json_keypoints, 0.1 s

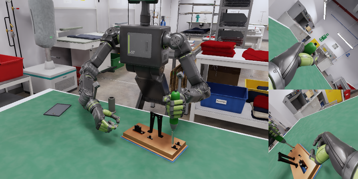R 581 147 89, -30 88 -38, 95 29 -8, 4, tips 18 33 107, 18 61 108, 6 44 74, -10 40 66, -21 39 59. L 596 338 233, 85 -52 6, -51 -85 -13, 0, tips 35 -63 103, 20 -36 70, 6 -35 69, -9 -31 65, -22 -30 63. Base. Camera 1270 567 562, -83 -42 -36, -46 89 1
{"right": {"points": [616.2, 41.7, 134.4, 568.9, 143.3, 89.8, 592.2, 150.3, 87.8], "thumb": [17.5, 33.0, 106.7], "index": [18.5, 61.1, 108.2], "middle": [6.1, 43.6, 74.0], "ring": [-9.6, 40.4, 66.0], "little": [-21.5, 38.9, 59.4]}, "left": {"points": [494.1, 400.5, 225.2, 591.1, 329.5, 231.7, 601.3, 346.5, 234.2], "thumb": [35.4, -63.2, 102.8], "index": [19.8, -36.1, 69.6], "middle": [5.7, -34.6, 69.3], "ring": [-9.1, -30.9, 64.8], "little": [-21.5, -29.7, 63.1]}, "base": [0.0, 0.0, 0.000]}

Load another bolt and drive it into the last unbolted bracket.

{"right": {"points": [616.3, 41.8, 134.4, 569.0, 143.5, 89.9, 592.2, 150.4, 87.8], "thumb": [17.6, 32.3, 107.0], "index": [18.5, 61.0, 108.1], "middle": [6.1, 43.5, 73.7], "ring": [-9.6, 40.1, 65.8], "little": [-21.4, 38.9, 59.4]}, "left": {"points": [494.1, 400.7, 228.1, 591.2, 329.7, 234.0, 601.4, 346.7, 236.6], "thumb": [34.3, -65.5, 101.2], "index": [20.7, -43.1, 55.6], "middle": [5.2, -45.6, 58.4], "ring": [-10.7, -43.9, 53.8], "little": [-21.2, -39.5, 48.0]}, "base": [0.0, -0.1, 0.000]}
